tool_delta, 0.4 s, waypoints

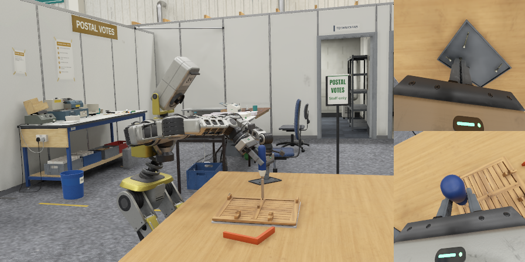R 264 342 1728, 63 71 -33, -46 0 -89, 33. L 352 514 2162, 0 100 0, -54 0 -84, 2. Base. Camera 529, 0 12 99, 100 4 0

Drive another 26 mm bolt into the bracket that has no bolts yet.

R500499499500500500491 L499499496500500500503 B500500500
